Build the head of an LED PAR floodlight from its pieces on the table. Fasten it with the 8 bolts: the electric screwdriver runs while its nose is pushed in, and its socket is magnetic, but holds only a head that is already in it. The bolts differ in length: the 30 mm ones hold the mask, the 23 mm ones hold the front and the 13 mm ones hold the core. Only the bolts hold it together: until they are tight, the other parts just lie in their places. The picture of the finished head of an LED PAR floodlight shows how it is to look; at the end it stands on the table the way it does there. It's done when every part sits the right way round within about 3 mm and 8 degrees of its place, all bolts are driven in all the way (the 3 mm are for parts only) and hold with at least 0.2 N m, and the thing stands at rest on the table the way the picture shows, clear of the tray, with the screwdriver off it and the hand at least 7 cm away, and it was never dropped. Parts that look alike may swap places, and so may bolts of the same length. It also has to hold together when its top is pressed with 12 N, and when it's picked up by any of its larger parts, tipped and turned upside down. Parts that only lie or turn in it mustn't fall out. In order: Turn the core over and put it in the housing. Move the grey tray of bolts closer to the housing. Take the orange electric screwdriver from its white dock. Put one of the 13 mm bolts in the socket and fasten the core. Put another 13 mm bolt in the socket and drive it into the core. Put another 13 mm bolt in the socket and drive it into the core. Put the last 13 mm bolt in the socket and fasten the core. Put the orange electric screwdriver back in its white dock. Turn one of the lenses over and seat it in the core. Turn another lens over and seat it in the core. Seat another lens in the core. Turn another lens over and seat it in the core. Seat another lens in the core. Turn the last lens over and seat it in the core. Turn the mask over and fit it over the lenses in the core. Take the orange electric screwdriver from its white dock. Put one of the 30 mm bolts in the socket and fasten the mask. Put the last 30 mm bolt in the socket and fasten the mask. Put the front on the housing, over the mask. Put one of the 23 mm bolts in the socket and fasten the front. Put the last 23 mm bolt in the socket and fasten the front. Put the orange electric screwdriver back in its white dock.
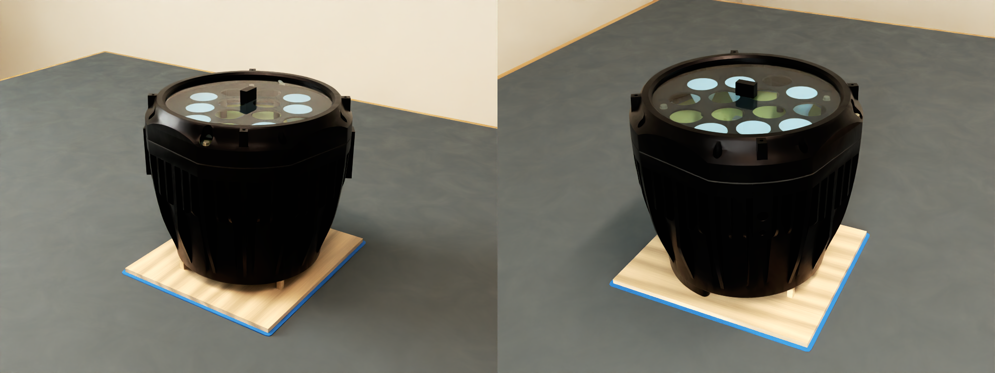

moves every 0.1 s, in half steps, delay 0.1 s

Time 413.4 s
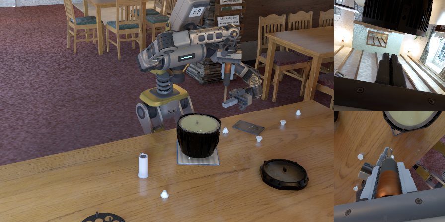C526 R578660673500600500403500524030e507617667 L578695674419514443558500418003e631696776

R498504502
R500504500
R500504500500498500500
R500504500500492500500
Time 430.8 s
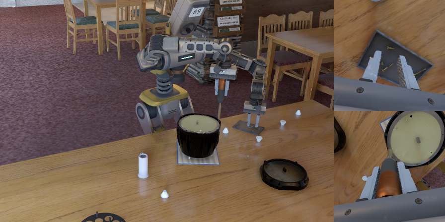C526 R567668643500600500403500524030e498619662 L623738703500600500404500527030e638681773

hold
L500500500
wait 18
R500504500
R500510502
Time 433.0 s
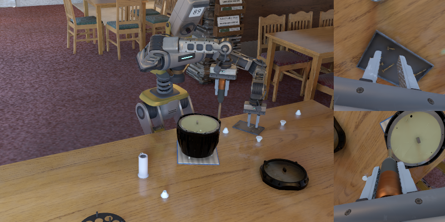C526 R567668643500600500403500524030e498619662 L623739703500600500404500527030e638681773

R500518500
R500522500
R500520500
R500514500
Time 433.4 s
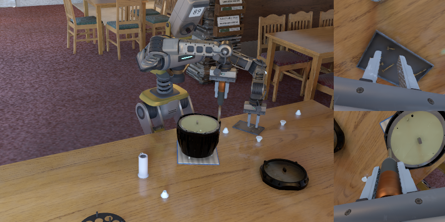C526 R567671643500600500403500524030e498620661 L623739703500600500404500527030e638681773

R500506498
Re501494504
hold
hold
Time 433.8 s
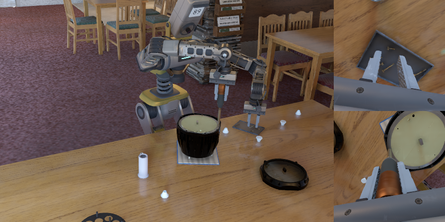C526 R567674642500600500403500524030e498620661 L623739703500600500404500527030e638681773

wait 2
R500500502
R500506502e498512491
R500508500
R498506500e498516491
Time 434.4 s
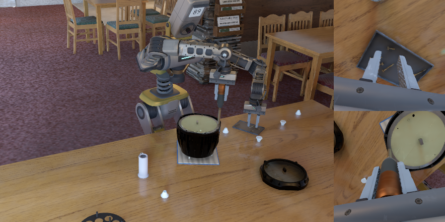C526 R567674643500600500403500524030e497622660 L623738703500600500404500527030e638681773

hold
hold
hold
hold
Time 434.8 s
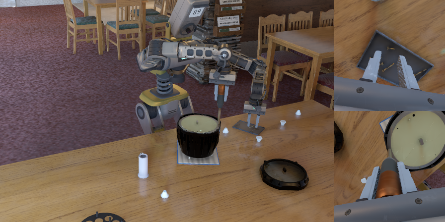C526 R567674643500600500403500524030e497623659 L623739703500600500404500527030e638681773

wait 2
R500500500
R500494500
R500492500
R500492500
hold
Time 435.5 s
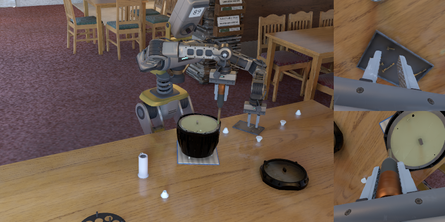C526 R567673643500600500403500524030e497623660 L623739703500600500404500527030e638681773

hold
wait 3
R500504500
R500508500e500516490
R500508500
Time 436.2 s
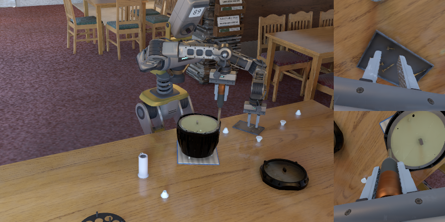C526 R567674642500600500403500524030e497624659 L623739703500600500404500527030e638681773

R500504500
R500500500
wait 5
R500500500
R500502502
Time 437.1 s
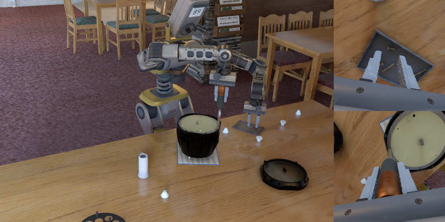C526 R567675642500600500403500524030e497625658 L623739703500600500404500527030e638681773

R500504502
R500504500
R500504500
R500502500
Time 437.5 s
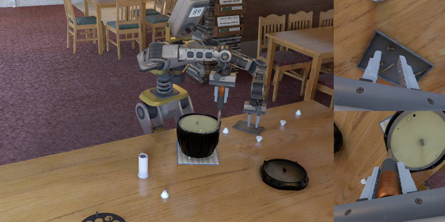C526 R567676642500600500403500524030e497625658 L623739703500600500404500527030e638681773

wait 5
R500504500
R500508500
R500512500
R500512500
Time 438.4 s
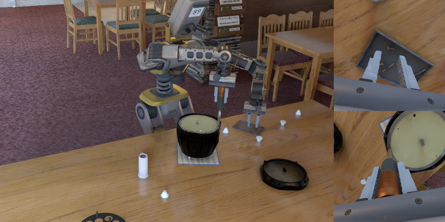C526 R567676643500600499403500524030e497625658 L623739703500600500404500527030e638681773

hold
R498510500
hold
R500510500 L500500500
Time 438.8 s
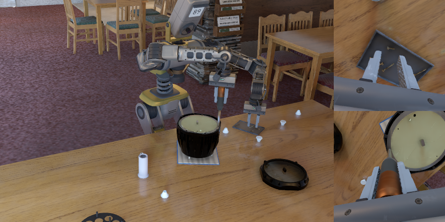C526 R567677643500600499403500524030e497626658 L623739703500600500404500527030e638681773

hold
hold
hold
hold
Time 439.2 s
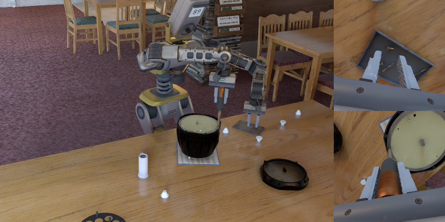C526 R567677643500600499403500524030e497626658 L623739703500600500404500527030e638681773

R500510500
hold
hold
R500510498
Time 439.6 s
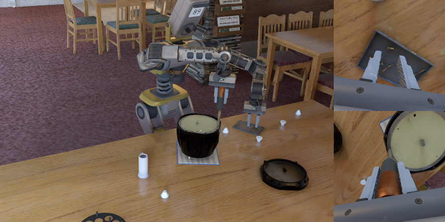C526 R567677643500600499403500524030e497626658 L623739703500600500404500527030e638681773

hold
hold
R500510500
hold
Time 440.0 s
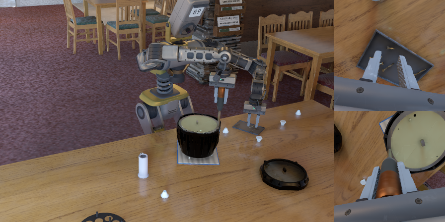C526 R567677642500600500403500524030e497626658 L623738703500600500404500527030e638681773

hold
hold
R500510498
hold
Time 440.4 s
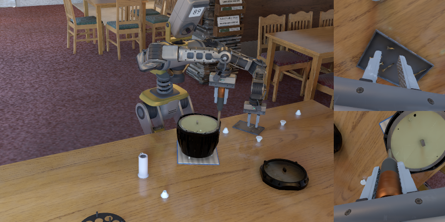C526 R567678643500600500403500524030e497626658 L623738703500600500404500527030e638681773

hold
R500510500
hold
R500510500
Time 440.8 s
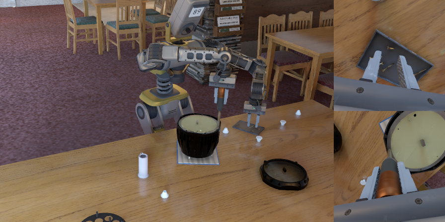C526 R567678643500600499403500524030e497626658 L623738703500600500404500527030e638681773

hold
hold
hold
hold
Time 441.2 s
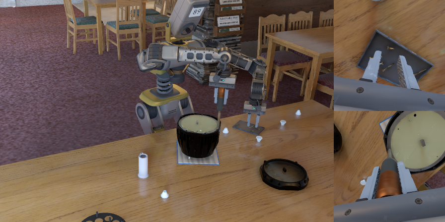C526 R567678643500600499403500524030e497626658 L623738703500600500404500527030e638681773

hold
hold
hold
hold
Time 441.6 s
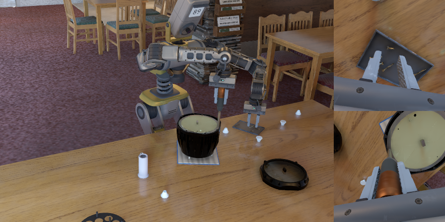C526 R567678643500600499403500524030e497626658 L623738703500600500404500527030e638681773

R500510500
R500512500
hold
R500512500
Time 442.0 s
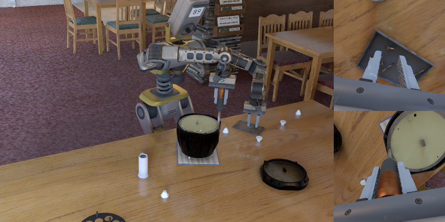C526 R567678643500600499403500524030e497626657 L623738703500600500404500527030e638681773

hold
R500514498
hold
hold
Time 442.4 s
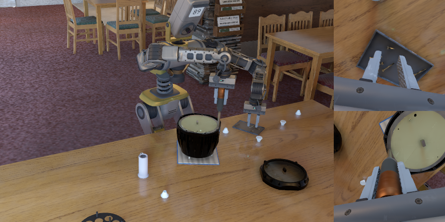C526 R567678643500600499403500524030e497626657 L623738703500600500404500527030e638681773

R500514500
hold
hold
hold
hold
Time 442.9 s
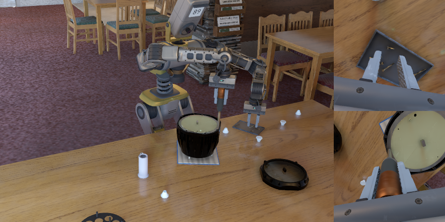C526 R567678643500600499403500524030e497626657 L623738703500600500404500527030e638681773

hold
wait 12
R500508498
R500504500
R500498500
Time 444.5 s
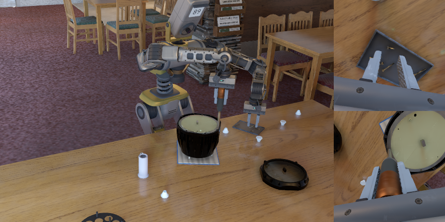C526 R567678643500600499403500524030e497626657 L623738703500600500404500527030e638681773

R500494500
R500492500
R500488500
hold
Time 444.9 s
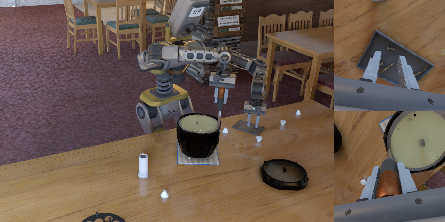C526 R567677642500600500403500524030e497626658 L623739703500600500404500527030e638681773

hold
hold
hold
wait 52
R500494500 L500504500
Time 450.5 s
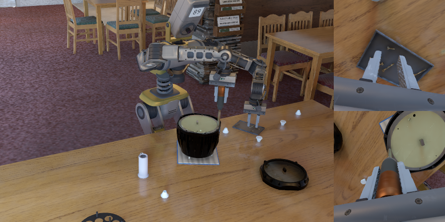C526 R567676642500600500403500524030e497626658 L623739703500600500404500527030e638681773

R500488500 L500508500500500500495
R500472502 L500516500
R500458502 L500522500
R500456500 L500522500
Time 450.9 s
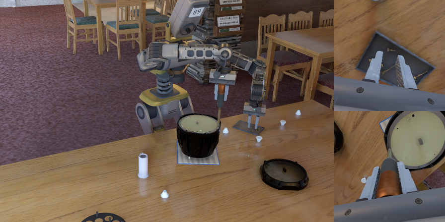C526 R567672643500600500403500524030e497625658 L623741703500600500404500527025e638682773

R500464500 L498518500
R500480500 L498514500
R500492500 L500512500
L500510500
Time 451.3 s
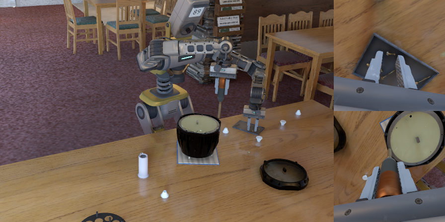C526 R567666643500600500403500524030e498623660 L623745703500600500404500527025e637684773

L500506500
L500506500
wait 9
L500506500500500500475
hold
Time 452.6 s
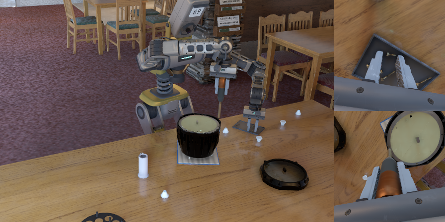C526 R567666643500600500403500524030e498623660 L623745703500600500404500527025e637684773

hold
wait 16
L500500500
L500494502
L496484511
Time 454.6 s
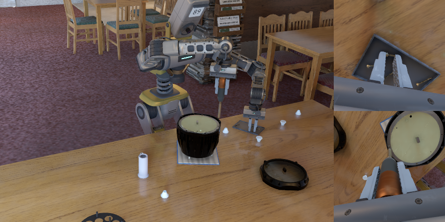C526 R567666642500600500403500524030e498623660 L623745703500600500404500527015e637684773

L494478523
L486482544
R500498500 L480490563
L481500557
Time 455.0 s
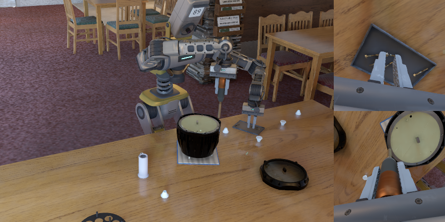C526 R567666642500600500403500524030e498623660 L621742710501600500404501527015e639682781

L487508538
L492516519
L497518507
L500514502
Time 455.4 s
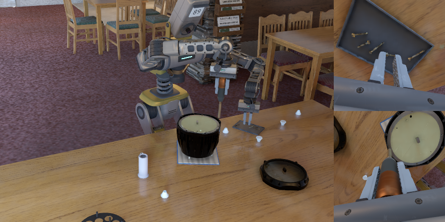C526 R567666642500600500403500524030e498623660 L618744717500600500404500527015e639683786

L500508500
hold
hold
hold
